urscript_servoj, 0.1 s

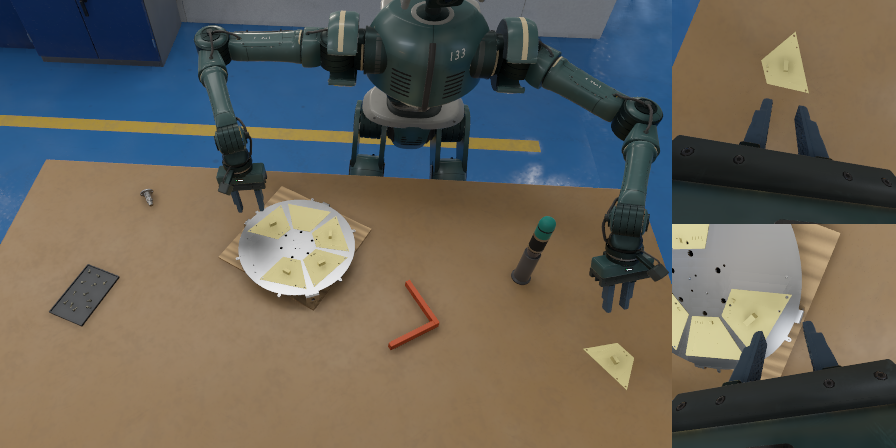R joints 85 92 -93 113 -89 73 17, 371 -425 95, 13 12 -99, 6 -99 -11, 44. L joints 83 55 -85 75 -111 70 37, 613 415 125, 39 15 -91, 25 -97 -6, 28. Torso joints 329. Base. Camera 1233 -150 1173, -60 -4 -80, -7 100 0
servoj([1.4823, 1.6006, -1.6294, 1.9691, -1.5567, 1.2778, 0.2996]) # right
rq_move(153) # right
servoj([1.4559, 0.9535, -1.4880, 1.3134, -1.9300, 1.2273, 0.6498]) # left
rq_move(190) # left
set_torso([0.329])
set_base([0.000, 0.000, 0.0000])

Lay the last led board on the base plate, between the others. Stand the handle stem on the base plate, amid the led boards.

servoj([1.4817, 1.6277, -1.6258, 1.8783, -1.5511, 1.3464, 0.5459]) # right
servoj([1.4314, 0.8506, -1.5070, 1.1022, -1.9433, 1.1001, 0.6516]) # left
rq_move(167) # left
set_torso([0.331])
set_base([0.000, 0.000, 0.0001])
